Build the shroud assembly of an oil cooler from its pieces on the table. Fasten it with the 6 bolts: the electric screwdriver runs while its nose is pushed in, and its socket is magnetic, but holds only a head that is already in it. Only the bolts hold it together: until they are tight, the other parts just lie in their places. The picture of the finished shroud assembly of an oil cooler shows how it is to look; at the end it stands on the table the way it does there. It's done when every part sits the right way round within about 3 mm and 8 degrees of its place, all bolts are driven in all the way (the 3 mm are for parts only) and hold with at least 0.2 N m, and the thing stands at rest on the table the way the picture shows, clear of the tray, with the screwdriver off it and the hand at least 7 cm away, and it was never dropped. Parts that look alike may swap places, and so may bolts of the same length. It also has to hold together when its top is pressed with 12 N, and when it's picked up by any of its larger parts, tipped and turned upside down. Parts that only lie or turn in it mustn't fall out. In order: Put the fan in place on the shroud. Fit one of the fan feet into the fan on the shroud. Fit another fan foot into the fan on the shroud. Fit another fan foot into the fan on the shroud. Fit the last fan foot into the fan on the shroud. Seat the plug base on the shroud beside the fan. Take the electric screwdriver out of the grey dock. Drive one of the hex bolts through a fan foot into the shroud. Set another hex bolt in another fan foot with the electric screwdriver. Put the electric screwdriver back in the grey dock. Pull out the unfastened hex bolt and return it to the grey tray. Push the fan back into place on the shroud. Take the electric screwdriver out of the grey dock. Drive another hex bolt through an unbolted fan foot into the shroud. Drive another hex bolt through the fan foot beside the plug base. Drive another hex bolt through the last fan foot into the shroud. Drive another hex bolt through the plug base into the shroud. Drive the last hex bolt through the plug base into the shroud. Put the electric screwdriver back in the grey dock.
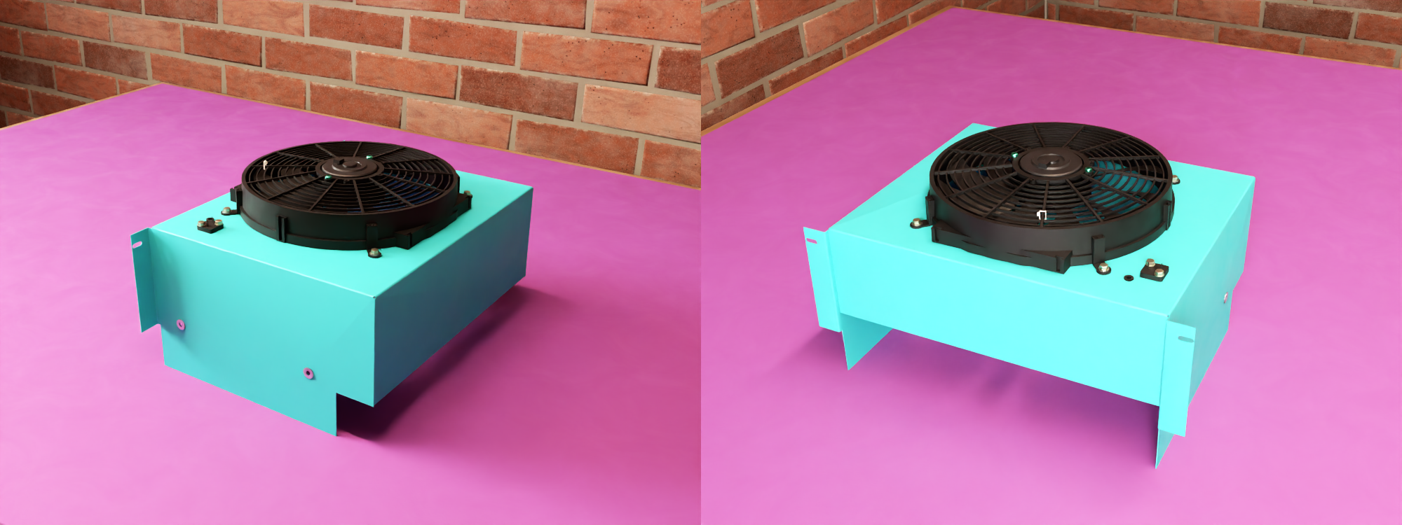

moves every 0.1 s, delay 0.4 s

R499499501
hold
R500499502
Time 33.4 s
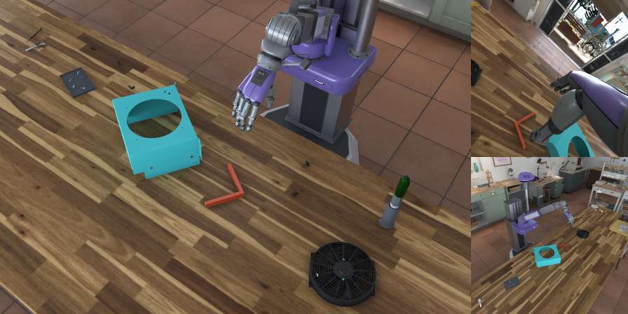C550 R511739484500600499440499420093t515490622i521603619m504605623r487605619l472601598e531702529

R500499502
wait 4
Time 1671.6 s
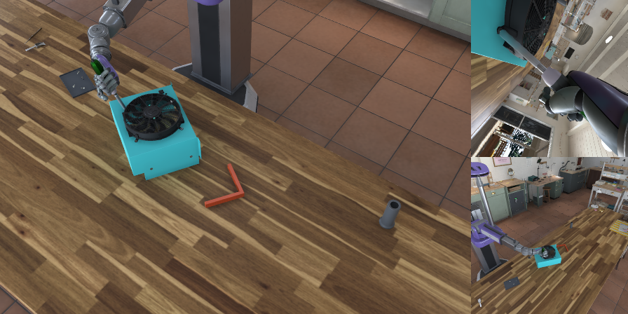C550 R388770536458526413589495455000t536565602i518532575m505529574r492526569l482529564e394752615

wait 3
R499498501
R498498501
R498498501
R498498501
R498498501
hold
hold
R499498501
hold
hold
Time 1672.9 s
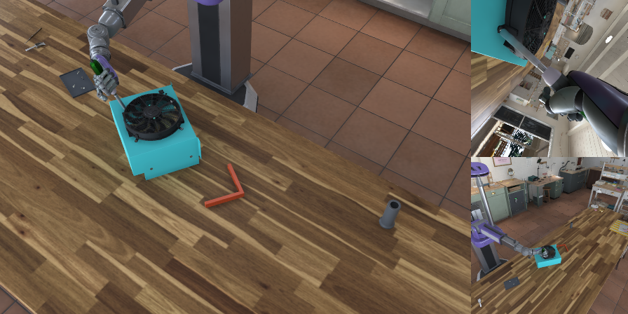C550 R388770536458526413589495455000t536565602i518532575m505529574r492526569l482529564e393752614

hold
R499498501
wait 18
R501498502
R502497503
R503497503
R504497503
R504497503
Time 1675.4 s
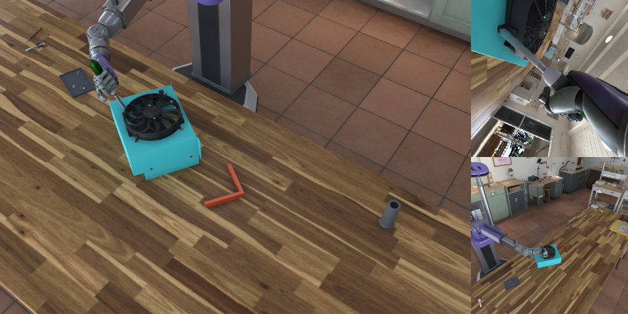C550 R388770536458526413589495455000t536565602i518532575m505529574r492526569l482529564e394752614

R504497502t499501499
hold
R501498502t498501499
Rt498502499
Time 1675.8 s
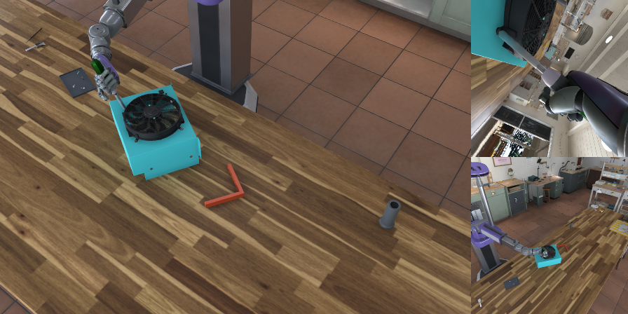C550 R389770536458526413589495455000t536564602i518532575m505529574r492526569l482529564e395752615

hold
hold
hold
Rt498502499
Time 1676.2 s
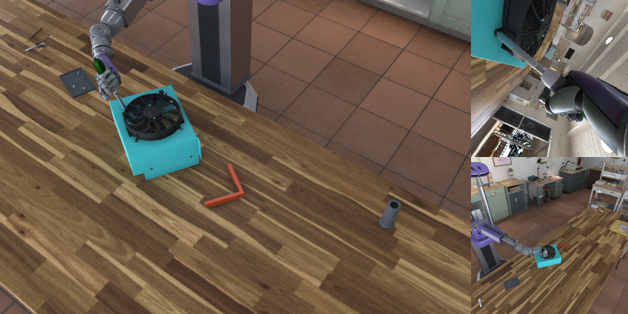C550 R390769536458525413589496456000t535564602i518532575m505529574r492526569l482529564e395752615

Rt498503499
hold
hold
hold
Rt499503498
hold
hold
hold
hold
hold
Rl503501495
Rt498503498
hold
hold
hold
Rl502500494
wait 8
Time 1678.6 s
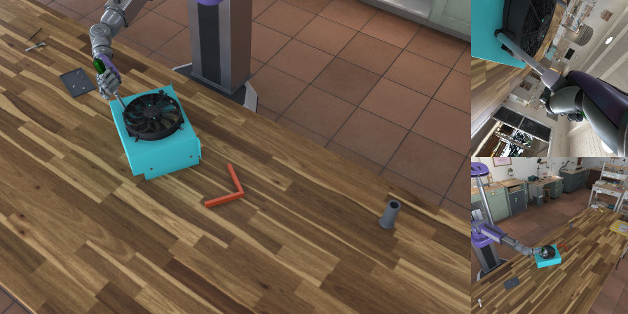C550 R390769536458526413590496456000t534565602i518532575m505529574r492526569l481529564e395752615

hold
hold
hold
hold
Rt499503499
R501498502
hold
R502497503t499503498
hold
R502497503
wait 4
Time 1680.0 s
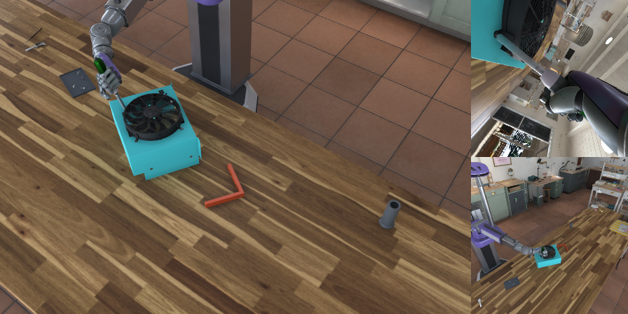C550 R390769537458525413590496456000t535565602i518532575m505529574r492526569l481529564e396751616

Rt498503498
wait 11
Rt499502499
hold
hold
hold
hold
hold
hold
hold
R499498501
R498499501
R498499501
R498499501
R497499500
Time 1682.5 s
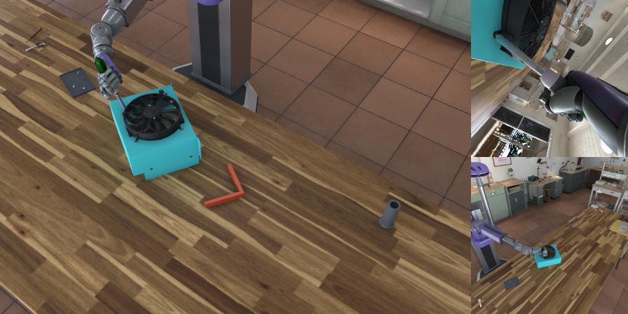C550 R390769537458525413590496456000t535565602i518532575m505529574r492526569l481529564e396751616

R497499501
Rt498502498
hold
Rt498502499
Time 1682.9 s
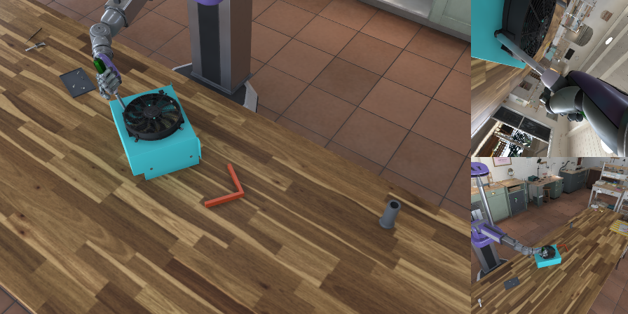C550 R390769537458526413590496456000t535565602i518532575m505529574r492526569l481529564e395752615

hold
hold
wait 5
Rt499502500
hold
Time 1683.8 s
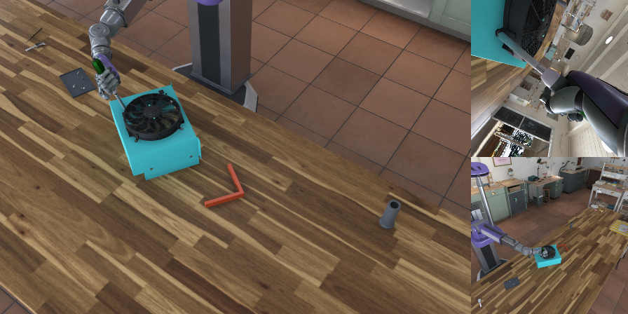C550 R389770536458526413589496456000t534566601i518532575m505529574r492526569l481529564e395752615

hold
hold
hold
hold
Rt499502498
hold
hold
hold
hold
hold
hold
hold
hold
hold
hold
hold
hold
Rt499501499
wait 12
Rt500501500
hold
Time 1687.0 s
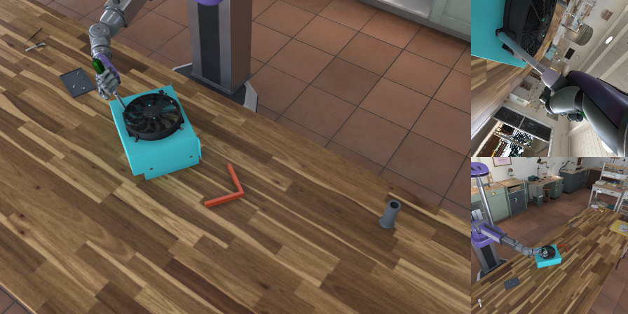C550 R389770536458526413589496456000t535565602i518532575m505529574r492526569l481529564e395752615

hold
Rt499502499
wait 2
Rl502500493
hold
R499498501
R498498501l502501494
R497499501
R497499501
R497499500t499501500
R497499500t499500500
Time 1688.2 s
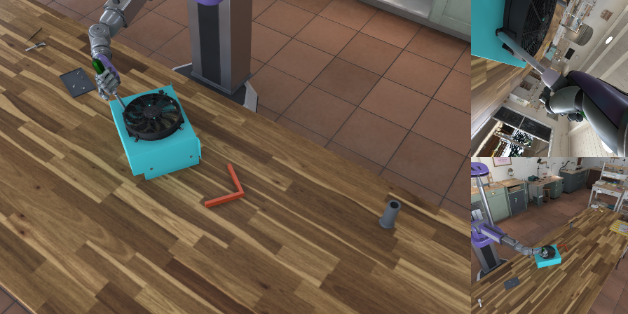C550 R389770536458526413589496456000t535565602i518532575m505529574r492526569l481529564e394752615

R497499500
hold
hold
hold
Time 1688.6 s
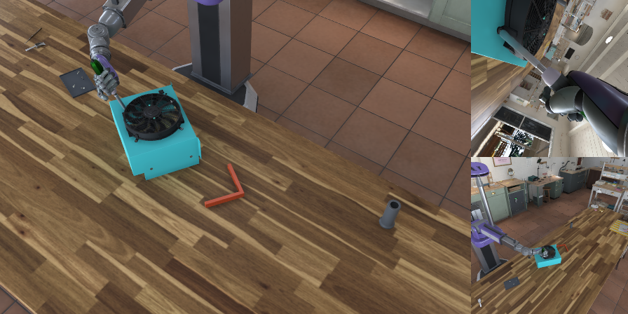C550 R388770536458526413589495455000t535565602i518532575m505529574r492526569l482529564e394752614

hold
hold
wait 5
Rl502500493
hold
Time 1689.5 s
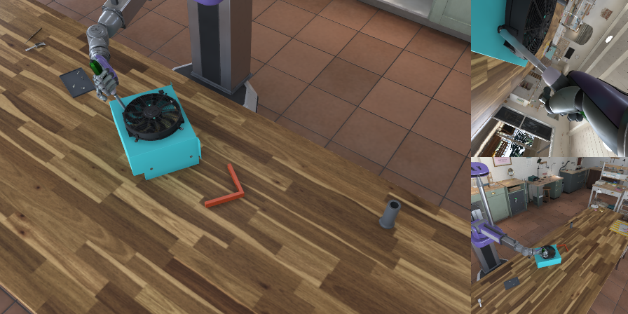C550 R388770536458527413589495455000t535565602i518532575m505529574r492526569l482529564e393752614

hold
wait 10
Rl502501494
hold
hold
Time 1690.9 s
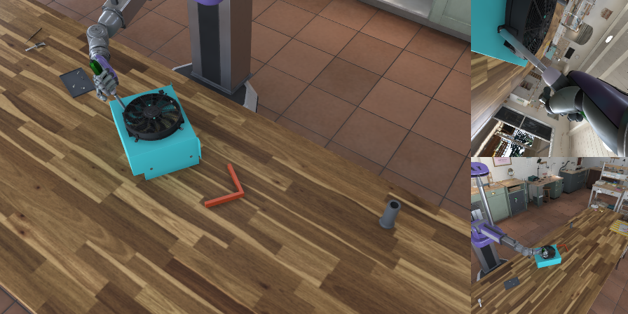C550 R388770536458527413589495455000t535565602i518532575m505529574r492526569l482529564e393752614

hold
Rl502501493
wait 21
R499498501
hold
hold
hold
hold
hold
hold
hold
hold
hold
hold
hold
hold
hold
hold
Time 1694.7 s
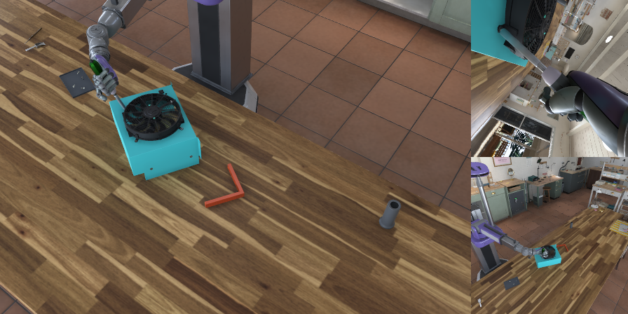C550 R387770536458526413589495455000t535564602i518532575m505529574r492526569l482529564e393752614

hold
hold
hold
hold
hold
Rl502501494
hold
hold
hold
R499497501
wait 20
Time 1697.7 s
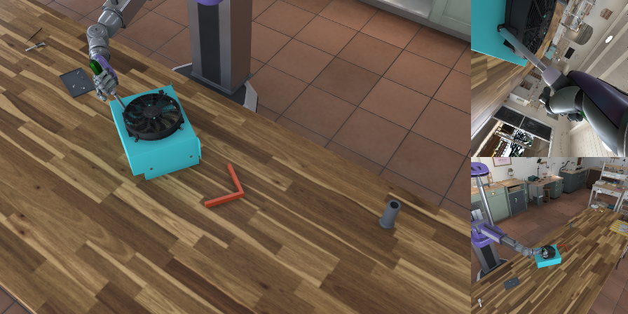C550 R387770536458526413589495455000t535564602i518532575m505529574r492526569l482529564e393752614

Rt498502499
hold
hold
hold
hold
Rt498502499
hold
hold
hold
Rl502500493
hold
hold
Rt498503499
hold
hold
Rl502501494
hold
Rt499502498
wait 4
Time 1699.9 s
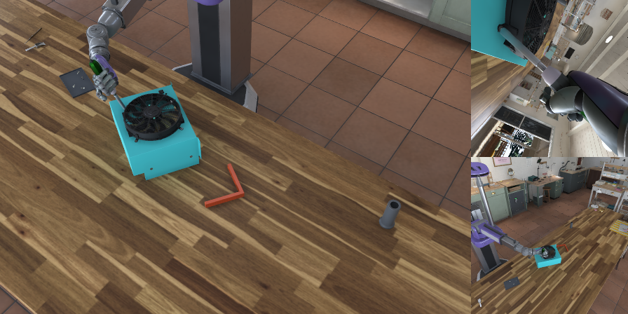C550 R387770536458526413589495455000t534566601i518532575m505529574r492526569l482529564e393752614

Rt498502499
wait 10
Rt499502500
hold
hold
hold
hold
Rt499502498
hold
Rt498502498
hold
hold
hold
hold
hold
hold
hold
hold
hold
R499497501
hold
hold
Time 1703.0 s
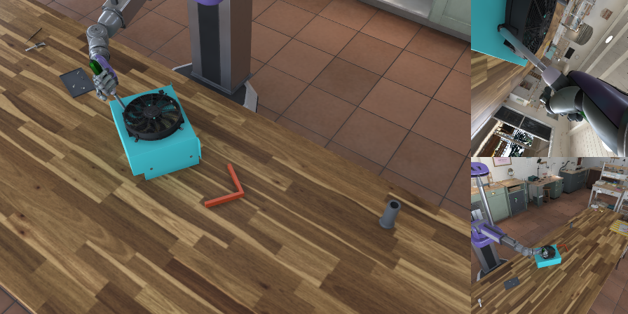C550 R387770536458526413589495455000t534565601i518532575m505529574r492526569l482529564e393752614

hold
hold
Rt499502500
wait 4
Rt499502498
hold
R500498502
Rt498502498
Rl502501494
hold
hold
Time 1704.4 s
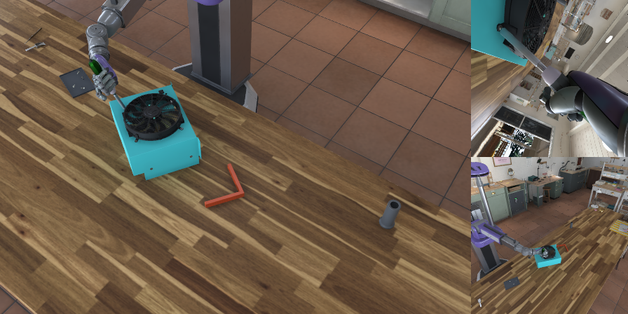C550 R387769536458526413589495455000t535565602i518532575m505529574r492526569l482529564e393752614

Rt499502500
hold
hold
hold
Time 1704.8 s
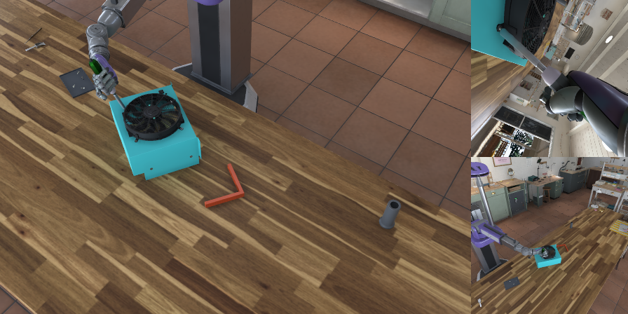C550 R387769536458526413589495455000t534566601i518532575m505529574r492526569l482529564e393751614

hold
hold
hold
hold
hold
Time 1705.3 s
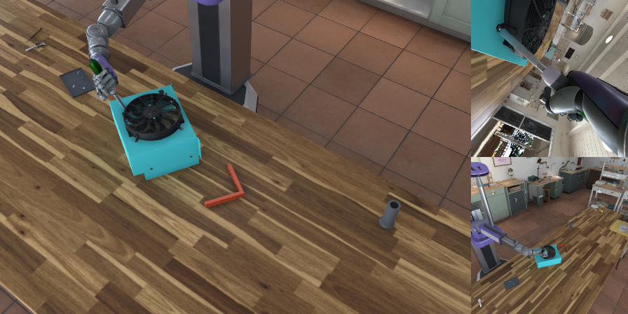C550 R387769536458526413589495455000t534565602i518532575m505529574r492526569l482529564e393751614

hold
R499498501
Rt498502498
hold
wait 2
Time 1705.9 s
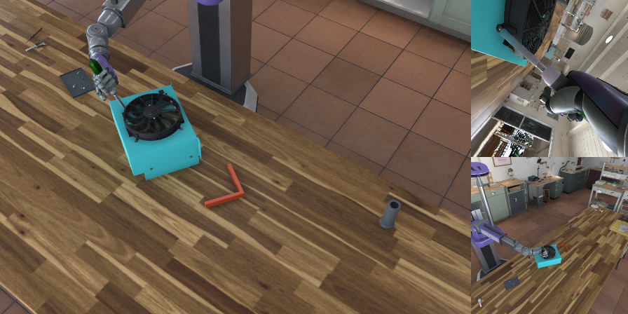C550 R387769536458526413589495455000t534565602i518532575m505529574r492526569l482529564e393751614

Rt499502499
hold
hold
hold
hold
Rt499502500
hold
hold
Rt499502499
hold
hold
Rt499502498
hold
hold
Rt499502499
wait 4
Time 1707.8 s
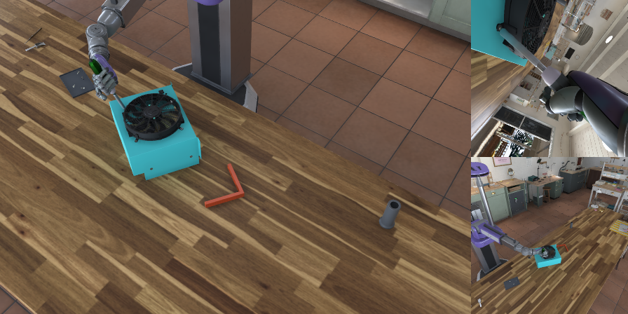C550 R387769536458526413589495455000t535565601i518532575m505529574r492526569l482529564e393751614

hold
hold
Rt500502499
hold
hold
Rt499502499
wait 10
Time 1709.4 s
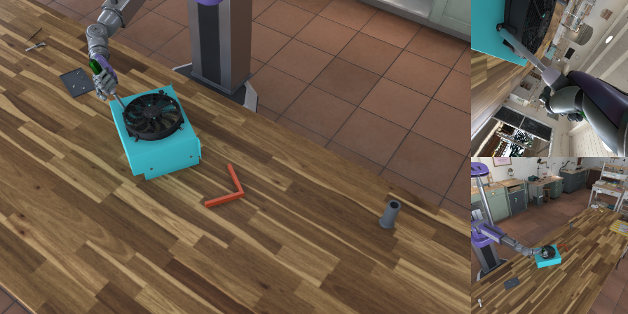C550 R387769536458526413589495455000t535565602i518532575m505529574r492526569l482529564e393751614

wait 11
Rt498502499
R501498502
R502497502
R502496502
R502496502
R501495503
R500495502
R499494502
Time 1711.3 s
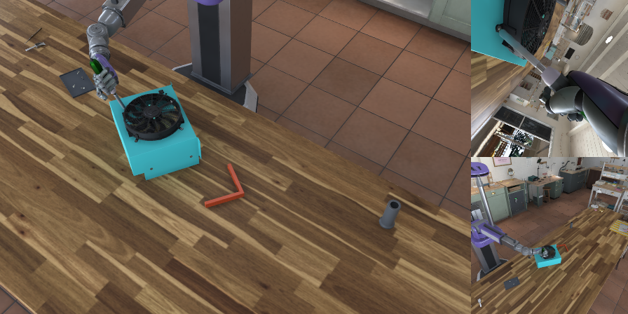C550 R388769536458526413589495455000t535565602i518532575m505529574r492526569l482529564e394751614

R498493501
hold
hold
R500498502t499502498l502500494
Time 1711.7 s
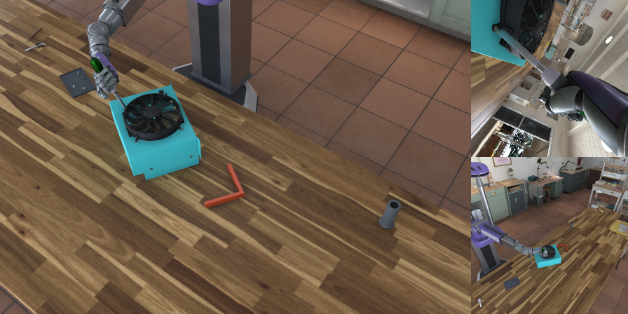C550 R388768536458526413589496455000t535565602i518532575m505529574r492526569l482529564e394750615

hold
hold
Rt499502499
hold
hold
Rt499502500
hold
Rl503500495
hold
Rt499502499
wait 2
Rt499502498l502501494
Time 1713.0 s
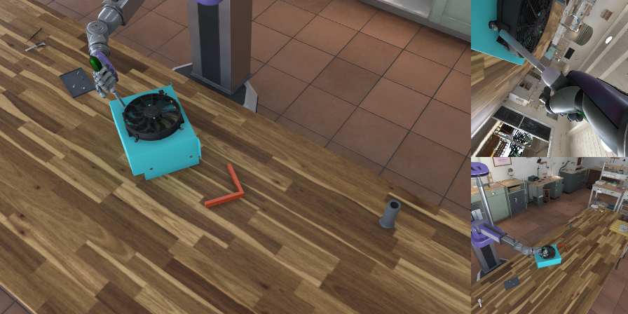C550 R388767536458526413589495455000t535565602i518532575m505529574r492526569l482529564e394749614

hold
hold
Rt499502499
hold
hold
hold
Rl502501495
hold
Rt500502499
hold
hold
hold
hold
hold
Rt499503499
hold
hold
hold
hold
hold
Rt498502498
hold
hold
Rl503500495
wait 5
Rt499502500
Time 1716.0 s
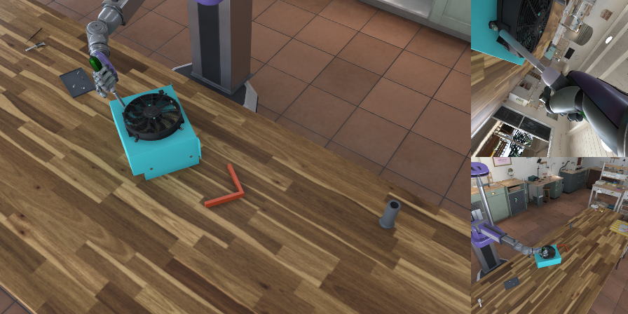C550 R388767536458526413589495455000t535565602i518532575m505529574r492526569l482529564e394749614

hold
Rl502501495
Rt499502499
hold
Rt499502498
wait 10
Rl502501494
hold
hold
hold
hold
Rt499502500
hold
hold
hold
Rt499502498
hold
Rl503500495
hold
hold
hold
hold
hold
hold
hold
Rl502501495
hold
hold
hold
hold
hold
hold
hold
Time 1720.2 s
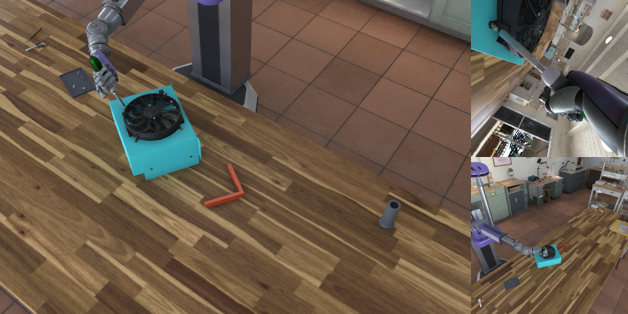C550 R388767536458526413589495455000t535565602i518532575m505529574r492526569l482529564e394749614

hold
hold
hold
hold
hold
hold
hold
hold
hold
hold
hold
hold
hold
Rl503501494
hold
hold
Rt499502500
Rl502500494
hold
hold
Rt498502498
hold
hold
hold
Rt499502499l503501495
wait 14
R500496502
R500487502
R500478501
R500474501t500502499
R500477501
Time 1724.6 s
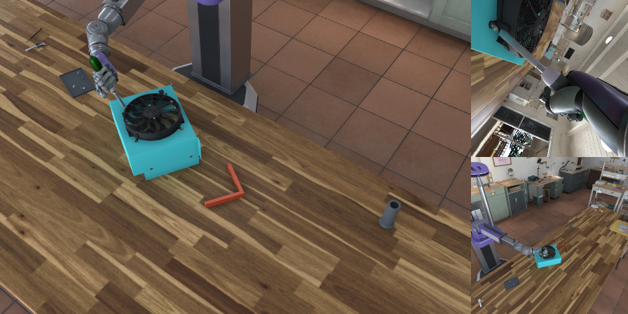C550 R388766536458526413589495455000t535565602i518532575m505529574r492526569l482529564e394749614

R500485502
hold
hold
R499498502
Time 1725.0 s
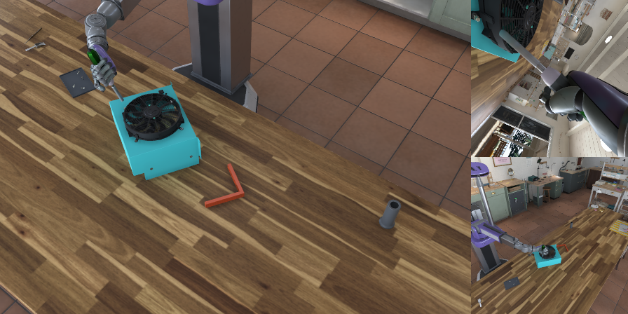C550 R388758536458526413589496455000t536565602i518532575m505529574r492526569l482529564e394742614

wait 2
Rt499503499
R499498502 B500501500
hold
R498498503 B500502500
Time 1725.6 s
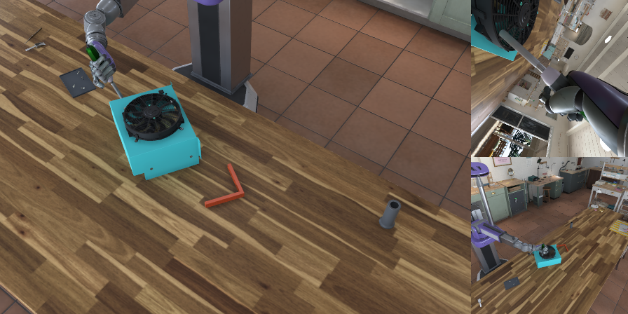C550 R388756536458526413589495455000t536565602i518532575m505529574r492526569l482529564e394741614

R497498504t498502498 B500503500
R497498504 B500504500
R497498504 B500504500
R496498504 B500504500
R496498504 B500505500
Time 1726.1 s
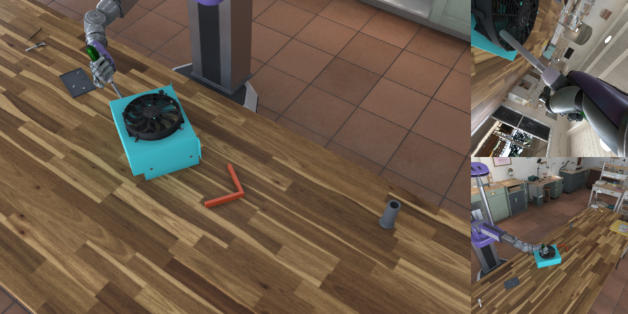C550 R388756536458526413589495455000t536566602i518532575m505529574r492526569l482529564e394741614

R495498505 B500505500
R495499505 B500506500
R494498506 B500507500
R494498506 B500507500
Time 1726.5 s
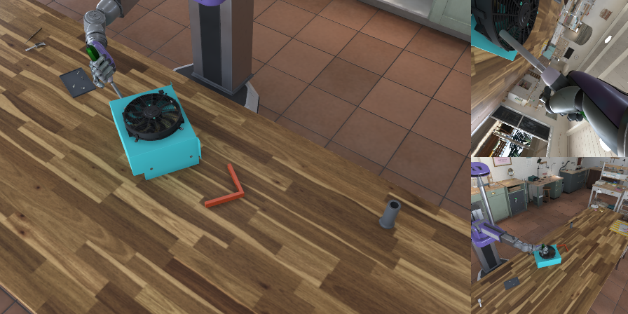C550 R388756536458526413589495455000t535566601i518532575m505529574r492526569l482529564e394741614

R493498507 B500508500
R492498507t499501500 B500509500
R493498507 B500509500
R492498507 B500509500
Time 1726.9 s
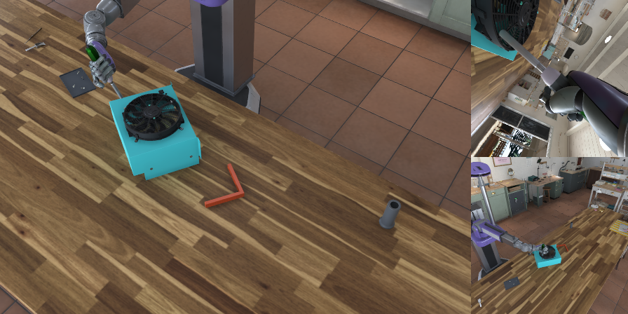C550 R388756536458526413589495456000t535566601i518532575m505529574r492526569l482529564e394741614

R491498508 B499510500
R491499508 B499511500
R491498508 B500511500
R490499508 B500511500
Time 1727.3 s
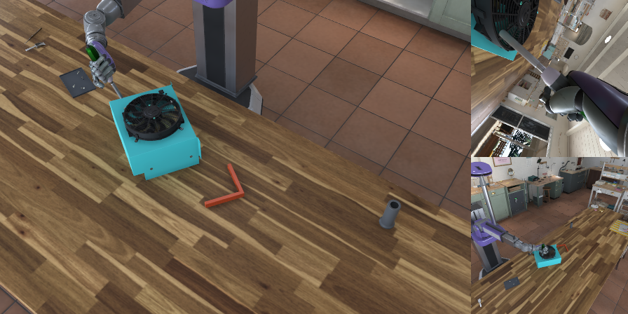C550 R388756536458526413589495456000t535565602i518532575m505529574r492526569l482529564e395741614

R489498509 B500512500
R490498510 B500513500
R490498509 B500512500
R489498509 B500513500
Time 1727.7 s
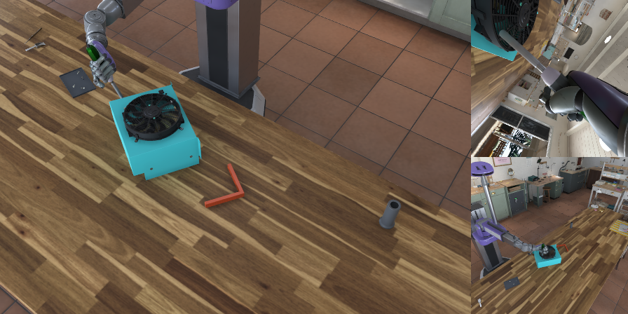C550 R388756536458526413589495456000t535565602i518532575m505529574r492526569l482529564e396741613

R488498510 B500514500
R489499509 B500514500
R488499510l503500496 B500514500
R487498510t499502499 B500514500
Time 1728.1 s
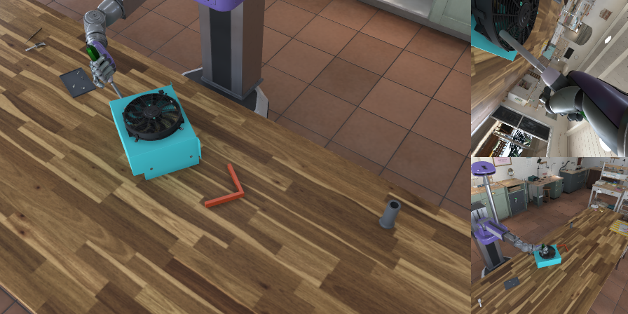C550 R388756536458526413589496456000t535565602i518532575m505529574r492526569l482529564e396741613

R487498511 B500515499
R487498511 B499516500
R487498511 B499516500
R487498511l502501495 B500516500
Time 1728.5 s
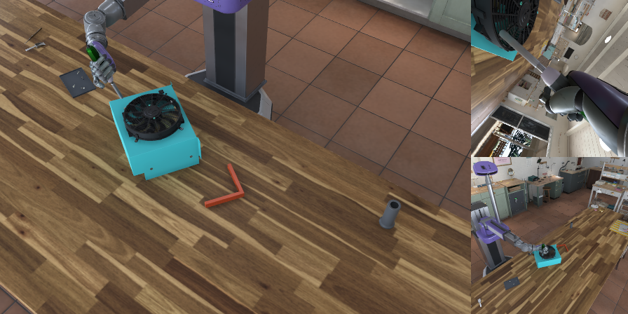C550 R388756536458526413589495456000t535565602i518532575m505529574r492526569l482529565e397741612

R486499511 B500516500
R486499511 B500516500
R486498512 B500516500
R486498511 B500517500
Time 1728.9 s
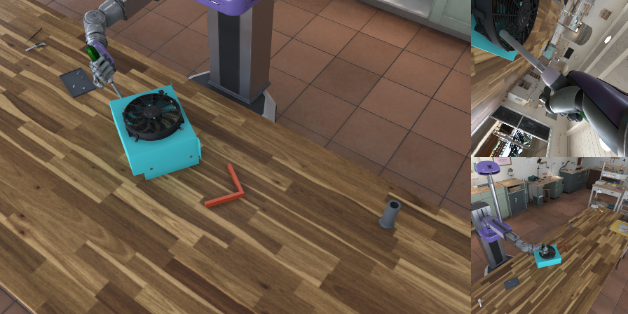C550 R388756536458526413589495455000t535565602i518532575m505529574r492526569l482529565e398741612

R486498511 B500517500
R486498512 B500517500
R485498512 B500517500
R486498512 B500517500
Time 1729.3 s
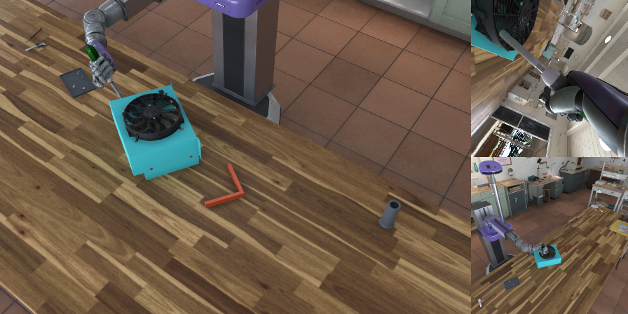C550 R388756536458526413589495456000t535565602i518532575m505529574r492526569l482529565e399741611

R486499512 B500518500
R486499512 B499518500
R485498512 B499518499
R486498512 B500517500
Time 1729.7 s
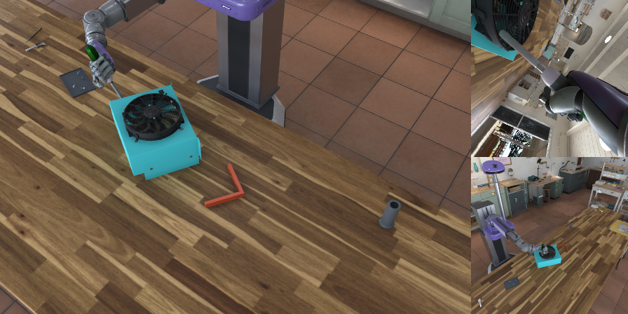C550 R387756536458526413589495456000t535565602i518532575m505529574r492526569l482529565e400741610

R485499512 B500518500
R485499511t499502498 B500518500
R486498512 B500518500
R485498512 B500517500
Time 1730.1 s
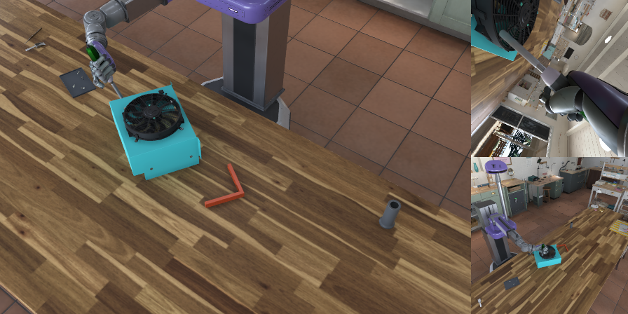C550 R388756536458526413589496455000t535565602i518532575m505529574r492526569l482529565e401741610

R485498512 B500517500
R486498512t499501500 B500517500
R486498511 B500517500
R486498511 B500517500
